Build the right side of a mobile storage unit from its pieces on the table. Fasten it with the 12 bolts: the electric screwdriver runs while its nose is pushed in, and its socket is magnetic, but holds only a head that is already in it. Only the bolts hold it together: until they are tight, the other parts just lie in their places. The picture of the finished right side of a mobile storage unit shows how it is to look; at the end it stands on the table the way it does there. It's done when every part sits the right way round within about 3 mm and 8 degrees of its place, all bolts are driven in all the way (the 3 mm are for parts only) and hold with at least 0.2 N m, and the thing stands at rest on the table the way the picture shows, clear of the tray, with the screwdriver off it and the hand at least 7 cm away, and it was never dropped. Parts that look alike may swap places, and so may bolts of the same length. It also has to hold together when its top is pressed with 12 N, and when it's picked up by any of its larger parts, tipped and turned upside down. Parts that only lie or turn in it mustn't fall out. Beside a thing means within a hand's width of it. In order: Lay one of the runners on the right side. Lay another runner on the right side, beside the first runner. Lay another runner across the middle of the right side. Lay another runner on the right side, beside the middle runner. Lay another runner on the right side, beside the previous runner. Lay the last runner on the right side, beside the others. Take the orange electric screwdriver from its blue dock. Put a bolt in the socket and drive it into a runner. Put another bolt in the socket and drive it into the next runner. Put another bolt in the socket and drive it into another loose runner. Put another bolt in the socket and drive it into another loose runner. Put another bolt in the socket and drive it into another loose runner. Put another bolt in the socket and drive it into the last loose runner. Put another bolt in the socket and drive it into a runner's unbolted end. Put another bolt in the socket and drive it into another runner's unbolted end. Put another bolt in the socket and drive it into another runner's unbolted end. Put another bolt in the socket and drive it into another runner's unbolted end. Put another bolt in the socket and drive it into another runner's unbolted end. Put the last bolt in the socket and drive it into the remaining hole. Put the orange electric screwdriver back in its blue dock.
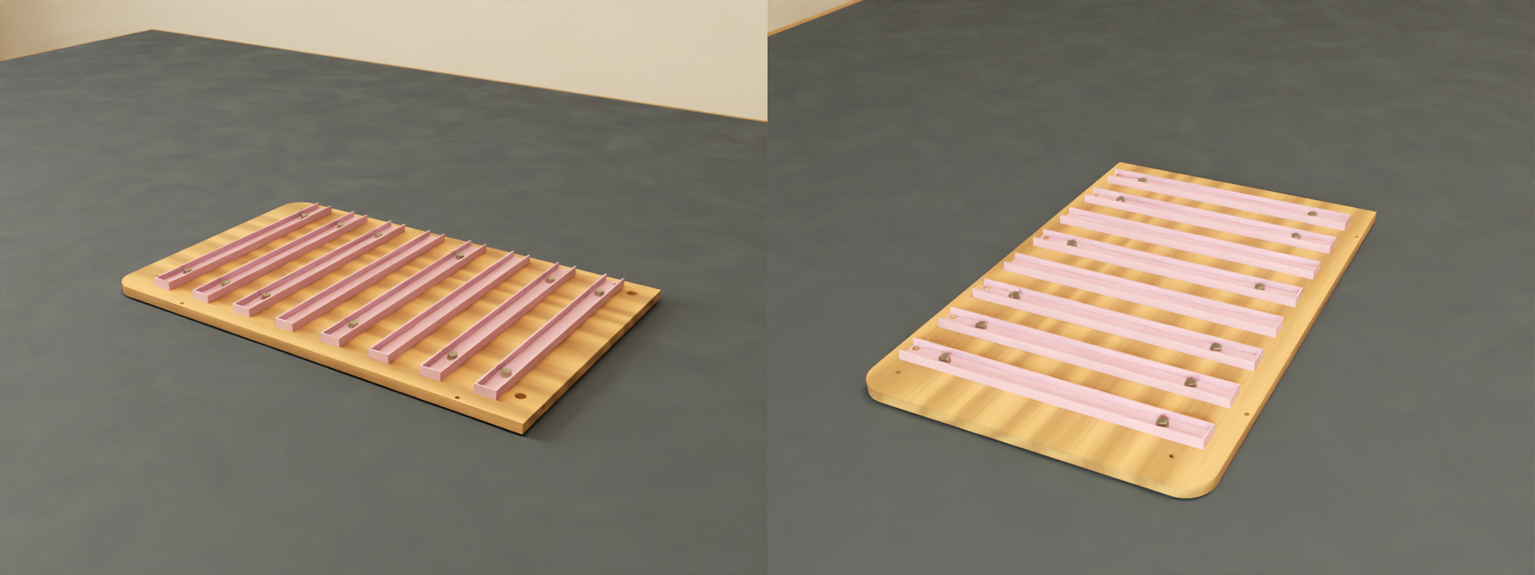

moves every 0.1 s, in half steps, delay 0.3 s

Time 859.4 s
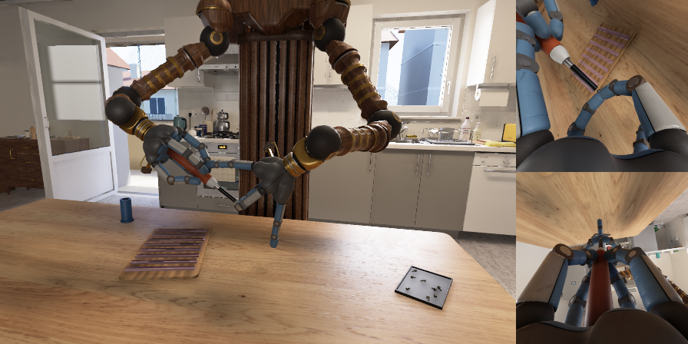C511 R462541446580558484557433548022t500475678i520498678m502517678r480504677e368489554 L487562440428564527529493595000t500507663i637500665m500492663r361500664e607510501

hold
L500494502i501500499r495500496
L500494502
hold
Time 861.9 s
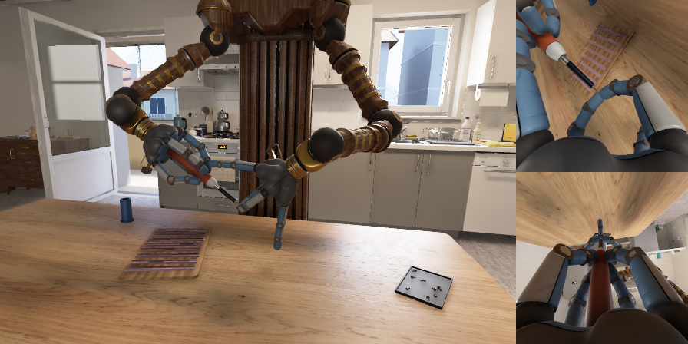C511 R462542446580558483558434548022t500475678i520498678m502517678r480504677e368489554 L489564440428564527529493595000t500507662i641500662m501492663r357500660e607510501

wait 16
Ri458502468
hold
hold
hold
hold
hold
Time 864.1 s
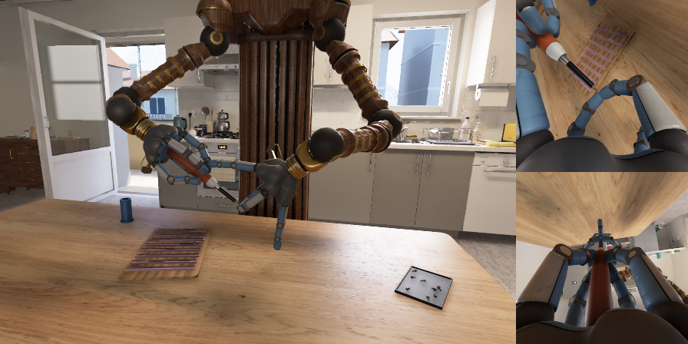C511 R462542446580558483558434548022t500475678i520498678m502517678r480504677e368489554 L489564440428564527529493595000t500507662i641500662m501492663r357500660e607510501

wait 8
Li501500500
Lt500501500i501500499m499500499r499500499
Lt500503501i503500498m499498500r498500498
Rr537495473 Lt500505500i504500496m500496500r497500497
Lt500504501r496500496
hold
Lt500501500r495500496
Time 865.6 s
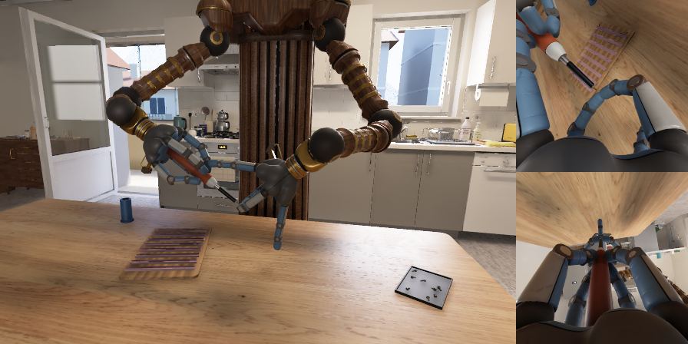C511 R462542446580558483558434548022t500475678i520498678m502517678r480504677e368489554 L489564440428564527529493595000t500510663i644500660m500491662r358500661e607510501

hold
Lr497500497
hold
hold
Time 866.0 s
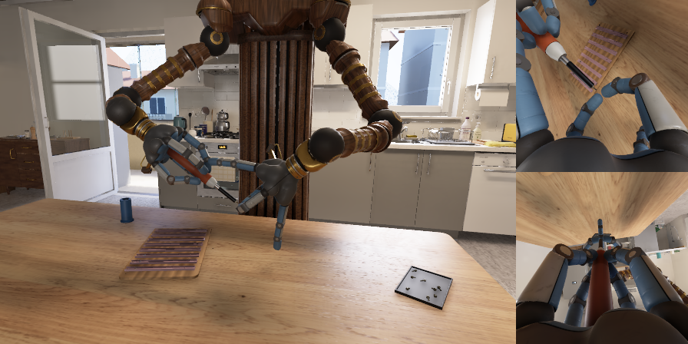C511 R462542446580558483558434548022t500475678i520498678m502517678r480504677e368489554 L489564440428564527529493595005t500512663i646500657m500488663r355500658e607510501

hold
Rm500462471
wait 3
L504498502
R496494504 L510496499
R488492505500498504500 L518496496
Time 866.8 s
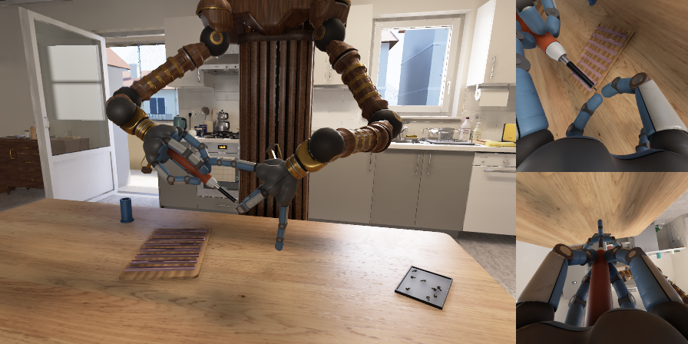C511 R462542446580558483558434548022t500475678i520498678m502517678r480504677e368489554 L489564440428564527529493595005t500512663i646500657m500488663r354500657e607510501

R477498508501496512500 L535496493502496496500
R469508511502496522500 L547498492507492495500
R465516513502494528500e474448478 L549502492511486489500e522490500
R461518515501492532500 L545508492517478485500
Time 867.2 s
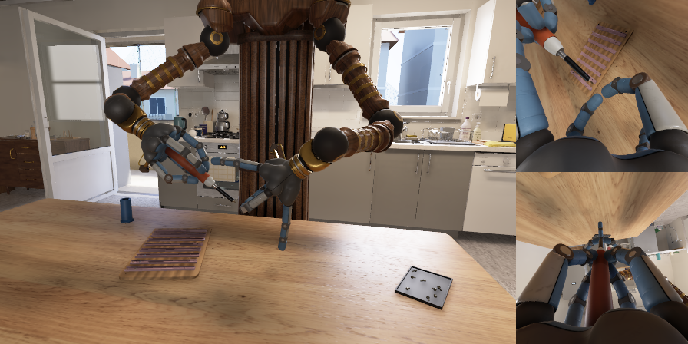C511 R458542447576563485561437549022t500475678i520498678m502517678r480504677e366487554 L495563438428565526527492596005t500512663i646500657m500488663r354500657e609510502

R458518516501492534500 L543510492520476484500
R456516516501494534500 L543510494518476481500
R457518514501494532500e485446471 L543510494518476481500
R459518514501492532500 L543510492518478481500e515486491
